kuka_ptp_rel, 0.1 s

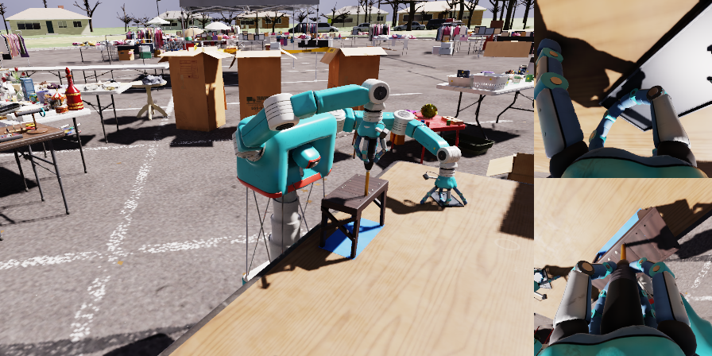R joints 121 46 -86 78 -59 97 48, 485 -123 321, 0 1 -100, -98 -17 0, 28, tips 0 -21 122, 20 0 123, 0 21 122, -20 0 122. L joints 74 63 -79 74 -84 67 158, 570 377 3, 10 -10 -99, -68 72 -14, 0, tips 0 5 110, 91 0 112, 0 -6 111, -90 0 114. Torso joints 336. Base. Camera 1070 -1144 722, -67 64 -38, 70 71 -2

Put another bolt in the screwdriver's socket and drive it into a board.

R: PTP_REL {A1 -0.04, A2 -0.04, A3 -0.01, A4 0.03, A5 -0.02, A6 -0.05, A7 0.04}
R: GRIP(12.5)
L: PTP_REL {A1 0.66, A2 -0.01, A3 -0.62, A4 -0.36, A5 0.41, A6 1.21, A7 -0.19}
L: GRIP(0.4)
L: SET_index({index_x -2.9, index_y 0.0, index_z 1.1})
L: SET_ring({ring_x 2.9, ring_y 0.0, ring_z 1.6})
